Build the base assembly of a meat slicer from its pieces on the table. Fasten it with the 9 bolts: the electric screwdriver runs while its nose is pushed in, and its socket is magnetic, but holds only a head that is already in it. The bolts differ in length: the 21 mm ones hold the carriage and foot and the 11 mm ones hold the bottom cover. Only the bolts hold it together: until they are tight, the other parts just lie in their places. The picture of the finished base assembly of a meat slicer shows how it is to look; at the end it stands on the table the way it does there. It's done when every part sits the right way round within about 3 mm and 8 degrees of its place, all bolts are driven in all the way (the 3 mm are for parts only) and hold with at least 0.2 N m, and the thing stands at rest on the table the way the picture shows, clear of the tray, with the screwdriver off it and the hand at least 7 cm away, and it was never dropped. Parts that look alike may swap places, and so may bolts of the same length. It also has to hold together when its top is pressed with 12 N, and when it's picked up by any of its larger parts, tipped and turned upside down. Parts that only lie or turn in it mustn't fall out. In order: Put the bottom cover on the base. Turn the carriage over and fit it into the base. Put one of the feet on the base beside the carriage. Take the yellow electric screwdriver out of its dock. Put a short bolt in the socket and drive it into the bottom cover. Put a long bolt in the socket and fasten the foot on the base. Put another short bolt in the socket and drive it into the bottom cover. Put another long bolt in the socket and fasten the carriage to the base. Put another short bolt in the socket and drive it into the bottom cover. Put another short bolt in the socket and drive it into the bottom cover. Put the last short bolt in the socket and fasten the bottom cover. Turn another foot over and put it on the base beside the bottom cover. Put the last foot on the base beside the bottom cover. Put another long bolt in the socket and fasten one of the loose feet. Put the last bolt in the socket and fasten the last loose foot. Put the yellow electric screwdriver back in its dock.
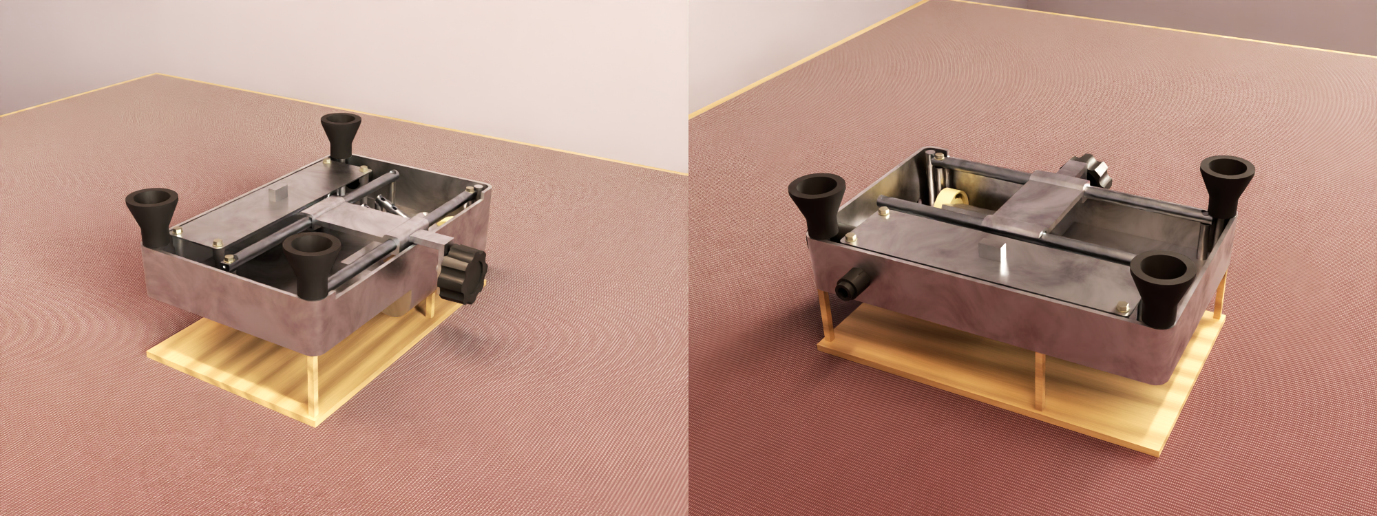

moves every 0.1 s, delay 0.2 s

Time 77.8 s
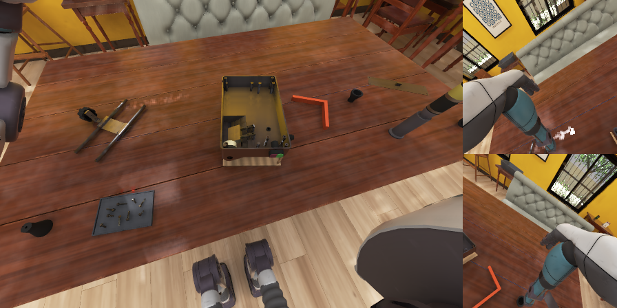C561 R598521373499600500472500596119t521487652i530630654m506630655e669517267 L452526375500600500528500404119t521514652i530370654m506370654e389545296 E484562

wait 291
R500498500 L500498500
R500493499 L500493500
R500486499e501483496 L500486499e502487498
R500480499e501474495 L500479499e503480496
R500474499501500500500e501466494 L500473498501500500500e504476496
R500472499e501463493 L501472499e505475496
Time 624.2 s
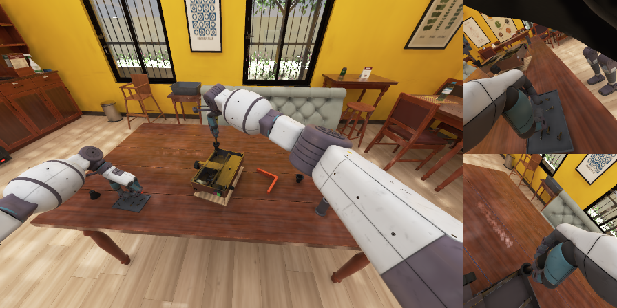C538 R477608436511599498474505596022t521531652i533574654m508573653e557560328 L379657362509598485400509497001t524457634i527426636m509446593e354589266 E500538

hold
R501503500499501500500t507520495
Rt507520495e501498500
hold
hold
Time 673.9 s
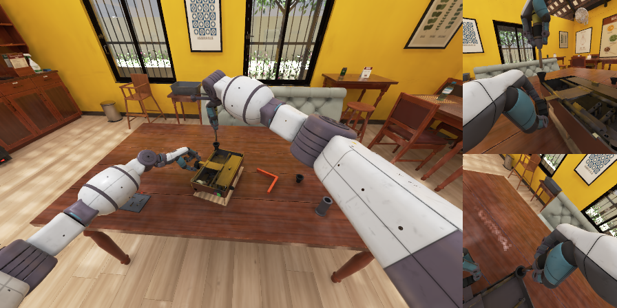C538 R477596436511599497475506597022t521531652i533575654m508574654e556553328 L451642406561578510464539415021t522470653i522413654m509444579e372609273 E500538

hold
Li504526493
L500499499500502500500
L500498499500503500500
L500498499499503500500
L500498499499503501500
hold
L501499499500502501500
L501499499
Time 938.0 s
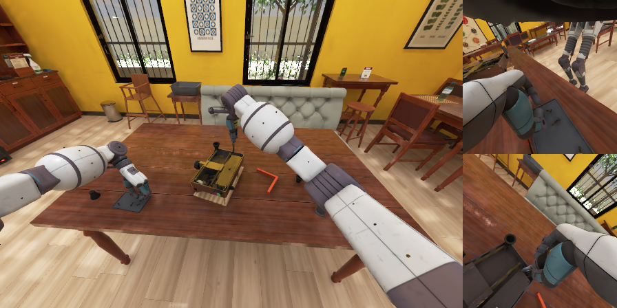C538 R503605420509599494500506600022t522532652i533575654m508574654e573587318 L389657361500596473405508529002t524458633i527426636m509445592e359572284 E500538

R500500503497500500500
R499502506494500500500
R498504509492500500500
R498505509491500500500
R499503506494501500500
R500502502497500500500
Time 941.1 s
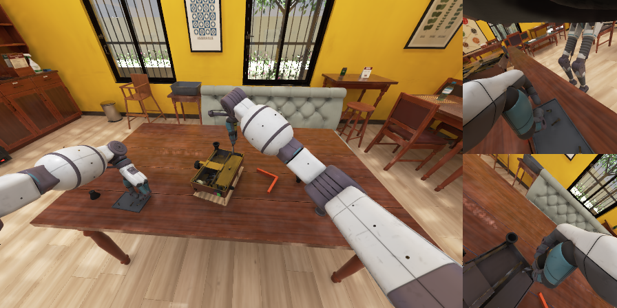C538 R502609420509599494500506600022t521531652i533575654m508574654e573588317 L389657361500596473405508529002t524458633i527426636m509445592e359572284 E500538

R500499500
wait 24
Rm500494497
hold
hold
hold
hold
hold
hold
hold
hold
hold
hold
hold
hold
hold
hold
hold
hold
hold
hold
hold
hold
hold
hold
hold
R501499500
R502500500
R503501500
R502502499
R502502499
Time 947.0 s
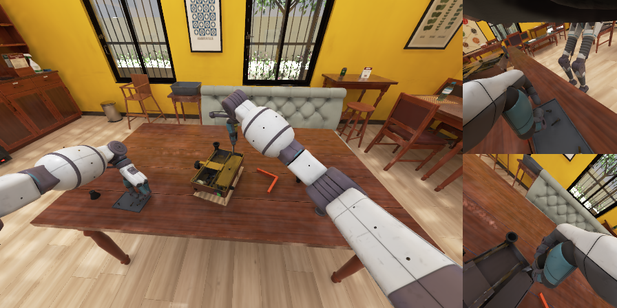C538 R503610420508600494499506600022t522532652i533575654m508573654e574589317 L389657361500596473405508529002t524458633i527426636m509445592e359572284 E500538

Rm500495498
R502504499
hold
R501504500
R500504500
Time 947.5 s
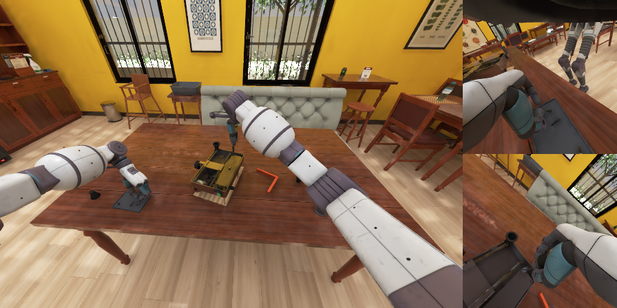C538 R503610420508600494499506600022t522532652i533575654m509574654e574590317 L389657361500596473405508529002t524458633i527426636m509445592e359572284 E500538

R500504500
R499505500
R499505501
hold
R499504500
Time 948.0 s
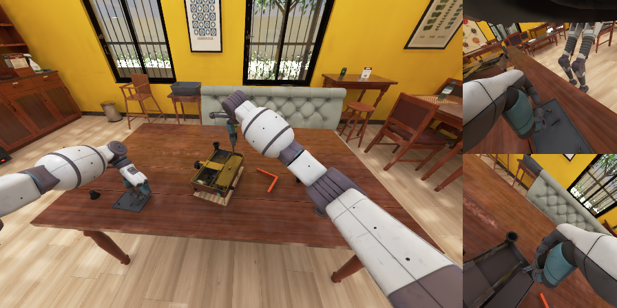C538 R503610420508600494500506600022t521532652i533575654m509574654e574590317 L389657361500596473405508529002t524458633i527426636m509445592e359572284 E500538

hold
R499505500500500499500
hold
hold
hold
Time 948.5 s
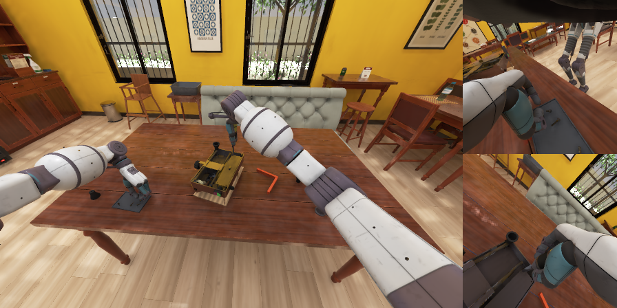C538 R502610420509599494500506600022t521531652i533575653m509574654e573589317 L389657361500596473405508529002t524458633i527426636m509445592e359572284 E500538

R500505500
hold
hold
R500505500
hold
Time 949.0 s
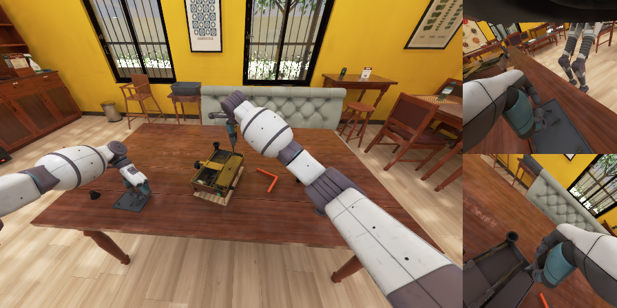C538 R502610420509599494500506600022t521531652i533575653m509574654e573589317 L389657361500596473405508529002t524458633i527426636m509445592e359572284 E500538

R500506500
hold
hold
hold
R500506500
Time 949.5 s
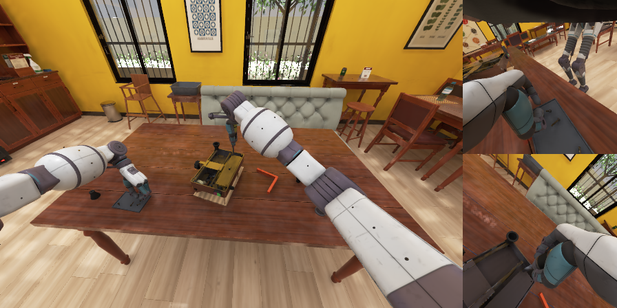C538 R502611420509599494500506600022t521532652i533575653m509574654e573590317 L389657361500596473405508529002t524458633i527426636m509445592e359572284 E500538

hold
hold
hold
hold
hold
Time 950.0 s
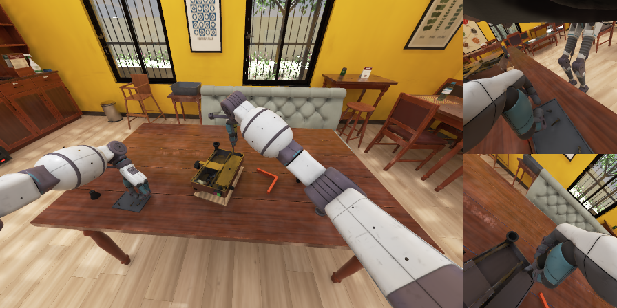C537 R502611420509599494500506600022t521532652i533575653m509574654e573590317 L389657361500596473405508529002t524458633i527426636m509445592e359572284 E500538

hold
hold
hold
hold
hold
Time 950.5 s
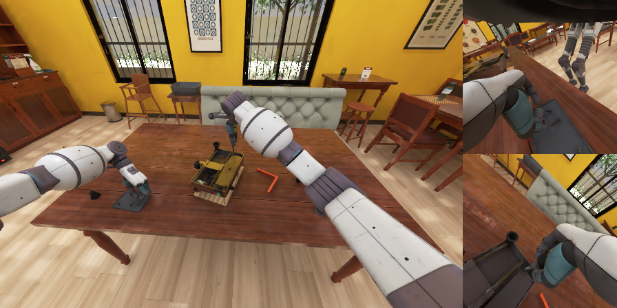C538 R503611420509599494500506600022t521532652i533575653m509574654e573590317 L389657361500596473405508529002t524458633i527426636m509445592e359572284 E500538

hold
hold
hold
hold
Rt503521494
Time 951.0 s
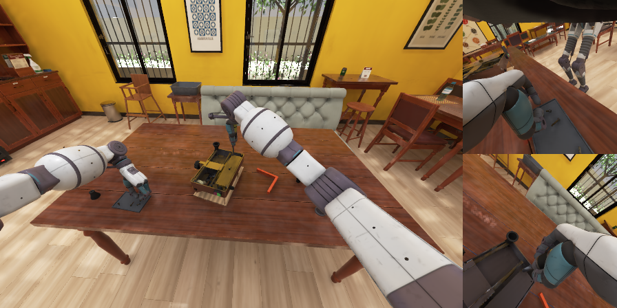C538 R502611420509599494500506600022t521532652i533575653m509574654e573590317 L389657361500596473405508529002t524458633i527426636m509445592e359572284 E500538

hold
hold
hold
hold
hold
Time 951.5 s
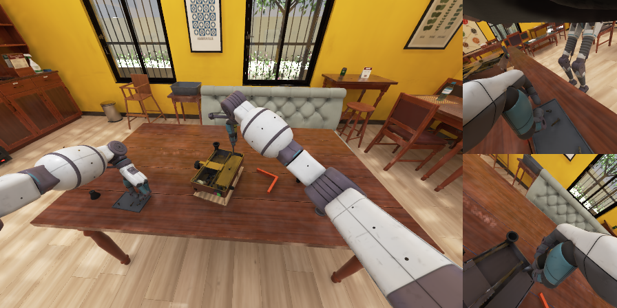C538 R503611420509599494500506600022t521531652i533575653m509573654e573590317 L389657361500596473405508529002t524458633i527426636m509445592e359572284 E500538

hold
hold
hold
hold
hold
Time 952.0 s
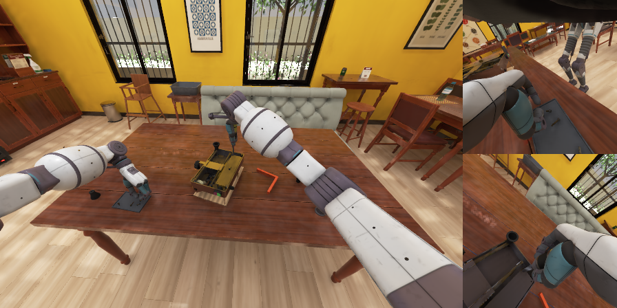C538 R503611420509599494500506600022t521531652i533575653m509573654e573590317 L389657361500596473405508529002t524458633i527426636m509445592e359572284 E500538

hold
hold
hold
hold
hold
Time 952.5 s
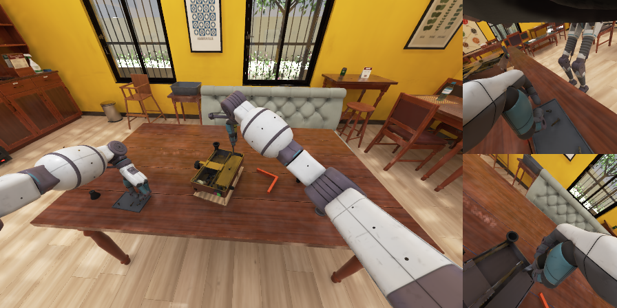C538 R503611420509599494500506600022t521532652i533575653m509573654e573590317 L389657361500596473405508529002t524458633i527426636m509445592e359572284 E500538

hold
hold
hold
hold
hold
